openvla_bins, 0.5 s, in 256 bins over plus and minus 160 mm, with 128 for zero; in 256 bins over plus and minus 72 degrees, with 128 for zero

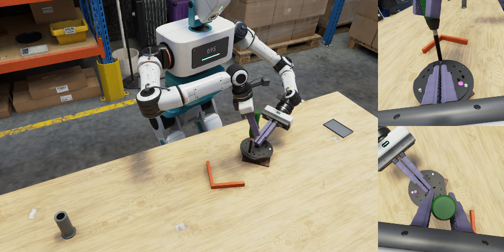R 260 15 1137, 38 72 58, -9 65 -75, 30. L 293 68 1241, -64 74 -22, -71 -45 54, 3. Base. Camera 927, 0 -76 -65

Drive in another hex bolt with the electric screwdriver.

128 135 134 128 128 128 0 128 128 128 128 128 128 13 128 128 128
